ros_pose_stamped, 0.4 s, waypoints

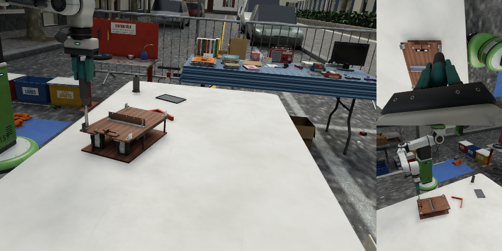R 601 -376 1023, 1 1 -100, -100 6 0, 32. Base. Camera 1051 -1332 1266, -9 93 -36, 99 13 7
pose: {position: {x: 0.6013, y: -0.3762, z: 1.0232}, orientation: {x: -0.685, y: 0.728, z: 0.001, w: 0.004}}
gripper: {position: 0.0324}
base: {forward: 0.0000, left: 0.0000, turn_left: 0.000}

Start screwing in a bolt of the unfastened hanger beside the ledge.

pose: {position: {x: 0.5995, y: -0.3779, z: 1.0241}, orientation: {x: -0.736, y: 0.677, z: 0.002, w: 0.003}}
gripper: {position: 0.0000}
